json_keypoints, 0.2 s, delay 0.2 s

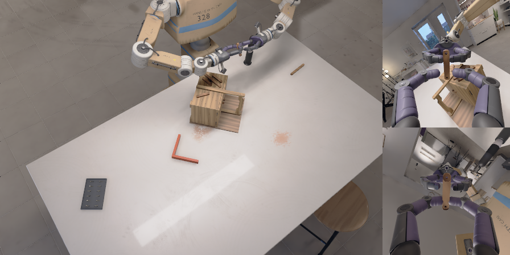R 393 -66 1079, 2 100 1, -87 2 -49, 7, tips 0 -13 129, 0 11 130. L 404 -62 1063, -1 -100 0, -87 1 -49, 22, tips 0 19 130, 0 -19 130. Base. Camera 1189 -945 2135, -44 33 -84, 59 81 0
{"right": {"points": [390.3, -185.9, 1077.0, 404.5, -66.3, 1085.1, 381.1, -65.6, 1072.0], "thumb": [0.0, -12.7, 129.3], "index": [0.0, 10.7, 129.7]}, "left": {"points": [405.2, 58.1, 1062.6, 385.6, -61.7, 1052.3, 422.2, -62.1, 1073.0], "thumb": [0.0, 19.5, 129.7], "index": [0.0, -19.1, 130.3]}, "base": [0.0, 0.0, 0.000]}

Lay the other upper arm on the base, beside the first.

{"right": {"points": [390.1, -185.0, 1077.2, 401.3, -65.3, 1083.6, 383.9, -64.8, 1073.8], "thumb": [0.0, -5.1, 125.2], "index": [0.0, -2.1, 122.7]}, "left": {"points": [406.1, 86.6, 1063.4, 386.2, -33.2, 1053.1, 422.9, -33.6, 1073.8], "thumb": [0.0, 19.4, 129.7], "index": [0.0, -19.2, 130.2]}}
